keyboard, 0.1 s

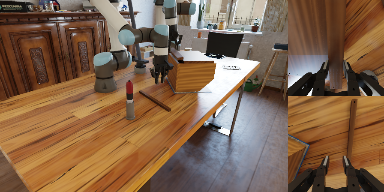R 94 375 1009, 1 100 0, -83 1 -56, 35. L 199 242 1274, 15 99 1, -99 15 -7, 36. Camera 489, 0 43 90, 100 -1 0

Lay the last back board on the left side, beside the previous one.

L> f1 x10
